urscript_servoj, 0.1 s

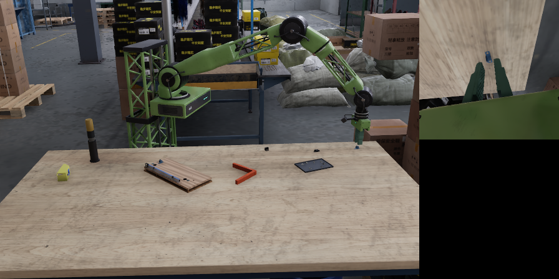R joints -4 64 74 0 42 -25, 1038 68 26, 0 0 -100, -49 87 0, 21. Torso joints 700. Base. Camera 1144 -2017 845, -37 85 -37, 92 39 -3
servoj([-0.0693, 1.1174, 1.2945, 0.0036, 0.7268, -0.4372])
rq_move(204)
set_torso([0.700])
set_base([0.000, 0.000, 0.0000])

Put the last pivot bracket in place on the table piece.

servoj([-0.0704, 1.1217, 1.2929, -0.0023, 0.7254, -0.4402])
